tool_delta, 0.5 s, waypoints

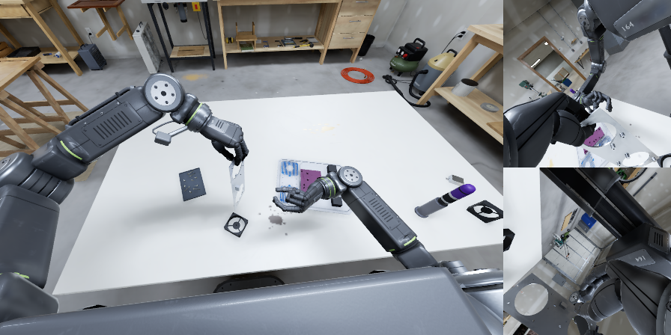R 74 455 233, -95 2 30, -30 -7 -95, 20, tips 12 23 105, 20 55 105, 6 55 105, -8 34 55, -18 33 50. L -40 350 275, 20 98 -5, -95 20 24, 0, tips 14 -40 101, 19 -44 104, 5 -44 103, -8 -36 47, -18 -35 43. Base. Head -6 54. Camera 1449, 0 81 59, 100 0 0

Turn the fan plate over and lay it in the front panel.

R500500500500500500499t500500499i500501500m500500500r500500501l500500500 L500500500500500500501t501494498i499503499m500502499r500500501l500500500 B500500500 E500500
